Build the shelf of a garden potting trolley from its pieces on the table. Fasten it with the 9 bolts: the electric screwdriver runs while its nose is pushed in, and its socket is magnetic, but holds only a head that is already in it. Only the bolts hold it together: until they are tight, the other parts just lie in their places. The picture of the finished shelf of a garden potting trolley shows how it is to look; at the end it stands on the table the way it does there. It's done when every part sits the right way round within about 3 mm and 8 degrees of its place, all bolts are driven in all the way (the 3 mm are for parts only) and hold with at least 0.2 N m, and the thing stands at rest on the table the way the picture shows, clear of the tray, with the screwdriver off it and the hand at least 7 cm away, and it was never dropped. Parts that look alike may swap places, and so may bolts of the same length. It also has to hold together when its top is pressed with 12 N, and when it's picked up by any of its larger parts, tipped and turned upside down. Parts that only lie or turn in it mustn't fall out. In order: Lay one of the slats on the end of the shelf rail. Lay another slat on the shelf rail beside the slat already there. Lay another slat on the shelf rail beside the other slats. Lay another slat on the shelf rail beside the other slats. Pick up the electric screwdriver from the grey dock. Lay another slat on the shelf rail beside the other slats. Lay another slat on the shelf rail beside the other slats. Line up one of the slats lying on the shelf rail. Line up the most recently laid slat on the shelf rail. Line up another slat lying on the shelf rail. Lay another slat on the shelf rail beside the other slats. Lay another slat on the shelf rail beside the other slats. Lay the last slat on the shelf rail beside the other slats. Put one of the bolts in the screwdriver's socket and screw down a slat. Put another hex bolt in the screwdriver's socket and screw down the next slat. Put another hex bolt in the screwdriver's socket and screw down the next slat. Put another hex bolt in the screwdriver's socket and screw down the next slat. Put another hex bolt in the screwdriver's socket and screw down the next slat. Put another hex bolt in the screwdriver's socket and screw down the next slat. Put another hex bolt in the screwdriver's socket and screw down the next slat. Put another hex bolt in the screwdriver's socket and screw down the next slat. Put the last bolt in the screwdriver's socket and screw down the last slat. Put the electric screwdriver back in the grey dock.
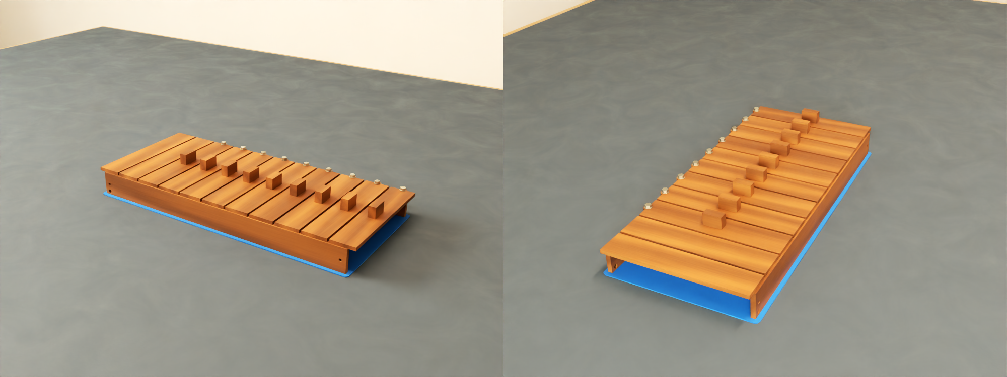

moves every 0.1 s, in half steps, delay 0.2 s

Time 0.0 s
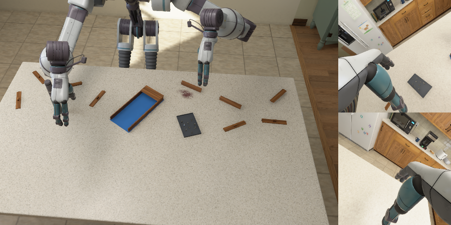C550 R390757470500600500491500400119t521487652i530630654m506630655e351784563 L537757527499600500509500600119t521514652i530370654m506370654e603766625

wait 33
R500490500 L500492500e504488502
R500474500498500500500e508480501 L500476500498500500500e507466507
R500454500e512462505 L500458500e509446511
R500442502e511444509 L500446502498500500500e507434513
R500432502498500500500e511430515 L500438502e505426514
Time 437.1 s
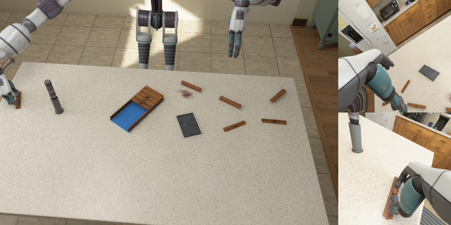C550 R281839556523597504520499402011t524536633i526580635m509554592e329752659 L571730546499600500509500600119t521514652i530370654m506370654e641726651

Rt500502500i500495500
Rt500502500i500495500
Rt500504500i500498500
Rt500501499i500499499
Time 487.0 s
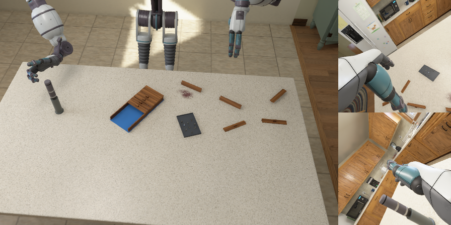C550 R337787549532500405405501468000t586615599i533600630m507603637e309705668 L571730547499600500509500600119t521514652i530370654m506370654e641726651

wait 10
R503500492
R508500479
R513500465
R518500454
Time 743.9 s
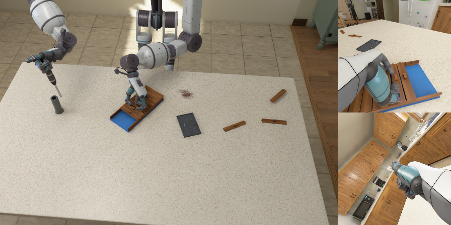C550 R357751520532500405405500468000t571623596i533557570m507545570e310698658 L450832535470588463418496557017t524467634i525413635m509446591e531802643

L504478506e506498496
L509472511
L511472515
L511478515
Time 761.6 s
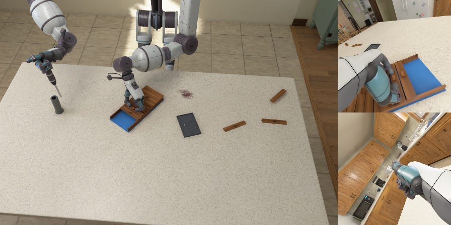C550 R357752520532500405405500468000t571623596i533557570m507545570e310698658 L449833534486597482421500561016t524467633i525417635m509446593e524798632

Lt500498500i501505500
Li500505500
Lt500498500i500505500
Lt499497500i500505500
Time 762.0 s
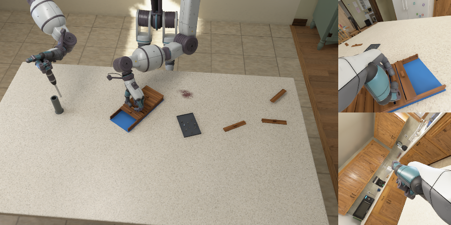C550 R357752520532500405405500468000t571623596i533557570m507545570e310698658 L449833534486597482421500561008t524463633i527423635m509446593e524798632

Lt500496500i501505500
Lt500500499i500501499
Lt501498498i501502498m500500497
Lt501496497i501504497m500501496
L500498500
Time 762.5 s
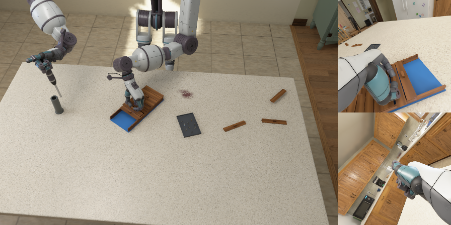C550 R357751520532500405405500468000t571623596i533557570m507545570e310698658 L449832534486597482421500561005t524462634i527427636m509446593e524798632

L500494500t500494498i500506498m500500496
L502492502500498498500t500495499m500500496
L502490502498494498500i501505498m500500496
L502492502496492496500m500500496
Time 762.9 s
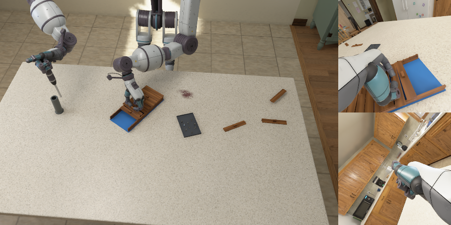C550 R357752520532500405405500468000t571623596i533557570m507545570e310698658 L449832534486597482421500561004t524461632i527427635m509446588e524798632

Lm500500496
Lm500500496
Lm500499497
Lm500499498
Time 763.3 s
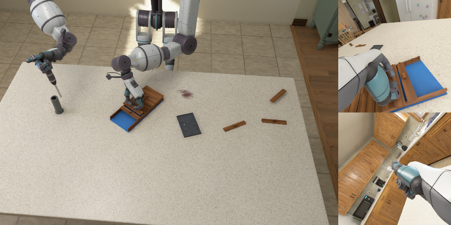C550 R356752520532500405405500468000t571623596i533557570m507545570e310698658 L450831534489597480418503558004t524461633i527428635m509446583e523798632

Lm500499498
Lt501495498
Lm500499499
hold
hold
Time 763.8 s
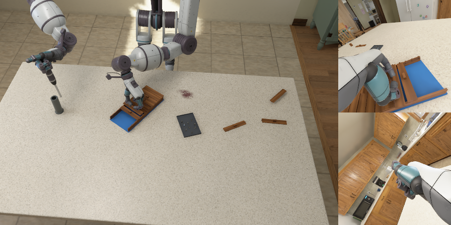C550 R357752520532500405405500468000t571623596i533557570m507545570e310698658 L450831534489597480418503558004t524461633i527428635m509445579e523798632

hold
hold
L500498500
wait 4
Lt502495499
hold
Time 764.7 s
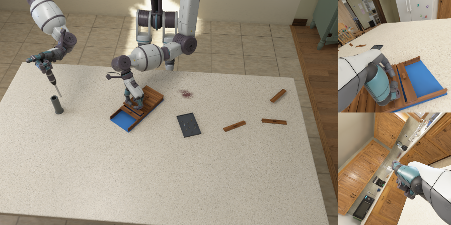C550 R357752520532500405405500468000t571623596i533557570m507545570e310698658 L450830534489597480418503558005t524461633i527428635m509444578e522798632

hold
hold
hold
hold
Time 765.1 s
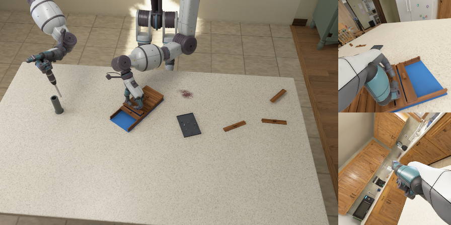C550 R357752520532500405405500468000t571623596i533557570m507545570e310698658 L450830534489597480418503558005t525461633i527428635m509444578e522798632

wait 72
L504504498500502500500
L506506497
L506508497500502502500
L502508500
L500508500
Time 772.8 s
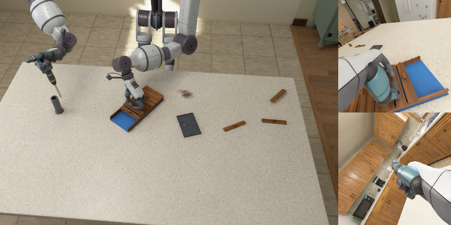C550 R357752520532500405405500468000t571623596i533557570m507545570e310698658 L451831534489597480419503559005t525461633i527428635m509444578e523798632

L500506500
hold
Lt500495498
L500502500
hold
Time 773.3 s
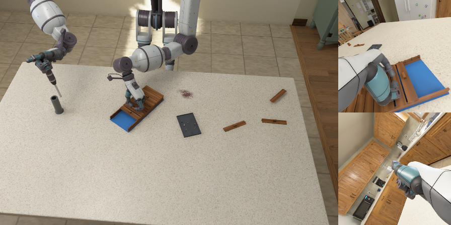C550 R356751521532500405405500468000t571623596i533557570m507545570e310698658 L451833534488597480419502559005t525461633i527428635m509444578e524798633

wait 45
Lt501495499
hold
hold
hold
Lt500498499i500502499
Lt500501500i500501500
Li500499500
Lt500501500
Lt500501500i500499500
Lt500502500i500498500
Lt500506501i499494500m500500502
Lt500508500i499489500m500501507
Lt499509501i499492500m500502509
Lt499507501m500502509
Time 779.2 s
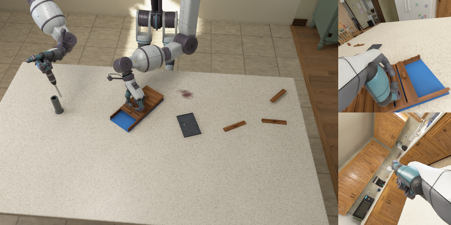C550 R357752520532500405405500468000t571623596i533557570m507545570e310698658 L451833534488597480419502559010t525464632i527424635m509444579e524798633

Lt499505502m500500507
Lt499498501m500499505
L500498502t500498500i500502499
L500492502t500496499i500504498m500500498
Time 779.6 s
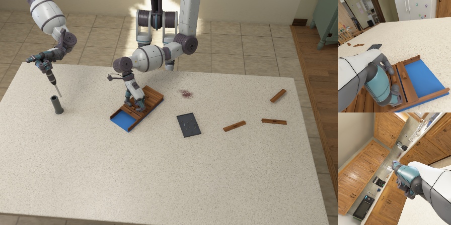C550 R357751520532500405405500468000t571623596i533557570m507545570e310698658 L451833534488597480419502559021t525472633i526416635m509446590e524798633

L500480502t500495498i500505498m500501496
L503468506t500496499e505496492
L505468508t499500501i499496502m500500503
L505474508i499495502
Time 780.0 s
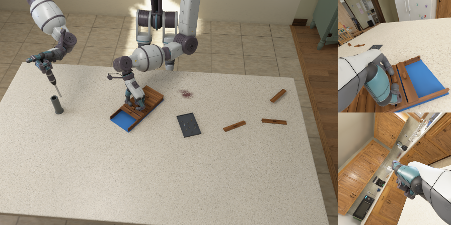C550 R356752520532500405405500468000t571623596i533557570m507545570e310698658 L451831534488597480419502559015t524468632i526420634m509446590e524798633

L503484508t500501501
L500492504
L500498500
hold
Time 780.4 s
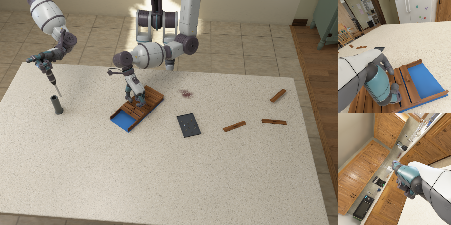C550 R357751520532500405405500468000t571623596i533557570m507545570e310698658 L452825536488597480419502559016t524468633i525416635m509446593e525798632

hold
hold
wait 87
L500486498
L498464496
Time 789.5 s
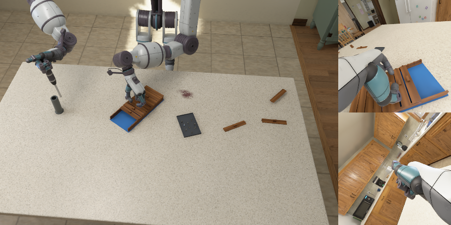C550 R357752520532500405405500468000t571623596i533557570m507545570e310698658 L452825536488597480419502559016t524467633i525416635m509446593e525798632

L487460485502500502500
L472478472504502504500
L474506472e480488476
L487530485
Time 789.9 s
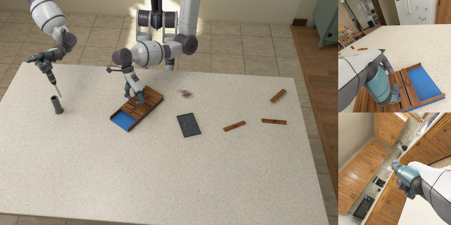C550 R357751520532500405405500468000t571623596i533557570m507545570e310698658 L450819534487597480419501559016t524467633i525416635m509446593e523797630

L498532496
L502514500
hold
L500500502
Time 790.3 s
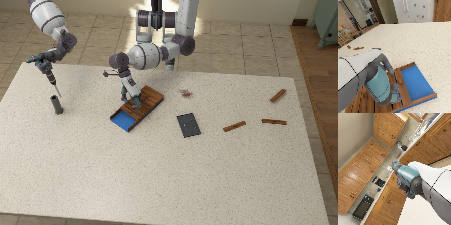C550 R356752520532500405405500468000t571623596i533557570m507545570e310699658 L447823530487597482420500560016t524467633i525416635m509446593e520795627

hold
hold
hold
hold
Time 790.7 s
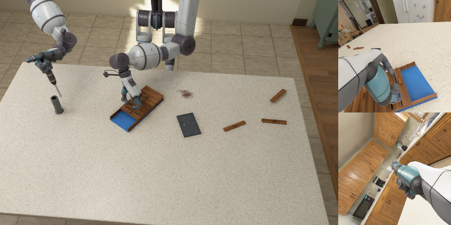C550 R357752520532500405405500468000t571623596i533557570m507545570e310698658 L447823531486597482420500560016t524467633i525416635m509446593e520795628

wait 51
L500506498500502500500
L498514496
L496524494
L493532493500502500500
